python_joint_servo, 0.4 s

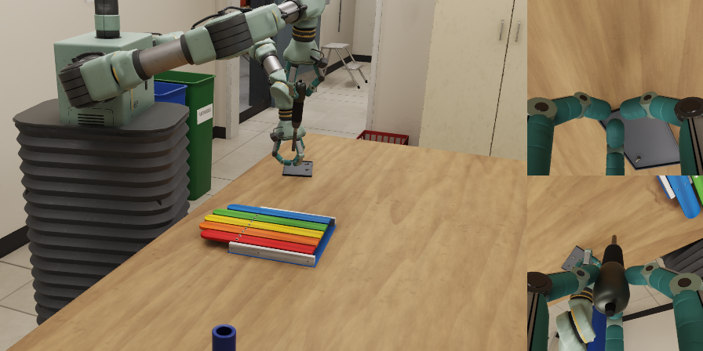R joints 110 7 -90 67 -100 110 17, 531 47 1084, -6 21 -98, -98 -18 2, 28, tips 0 -26 144, 18 9 143, -18 10 143. L joints 103 41 -127 105 -113 65 -131, 516 242 810, 14 -2 -99, -99 -5 -14, 11, tips 0 14 133, 11 -7 132, -12 -7 132. Torso joints 310. Base. Camera 621 -1565 1421, -10 94 -34, 99 12 2
right.servo_j([1.924, 0.120, -1.569, 1.172, -1.740, 1.928, 0.291])
right.gripper.move(0.028)
right.move_thumb(0.000, -0.026, 0.144)
right.move_index(0.018, 0.009, 0.143)
right.move_middle(-0.018, 0.010, 0.143)
left.servo_j([1.800, 0.719, -2.212, 1.830, -1.972, 1.136, -2.285])
left.gripper.move(0.011)
left.move_thumb(0.000, 0.014, 0.133)
left.move_index(0.011, -0.007, 0.132)
left.move_middle(-0.012, -0.007, 0.132)
torso.move(0.310)
base.move(0.000, 0.000, 0.000)

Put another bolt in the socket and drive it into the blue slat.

right.servo_j([1.922, 0.087, -1.566, 1.111, -1.737, 1.923, 0.282])
right.gripper.move(0.013)
right.move_thumb(-0.001, -0.009, 0.137)
right.move_index(0.005, 0.001, 0.136)
right.move_middle(-0.002, -0.003, 0.133)
left.servo_j([1.802, 0.714, -2.241, 1.833, -2.029, 1.140, -2.341])
left.gripper.move(0.012)
left.move_index(0.012, -0.007, 0.133)
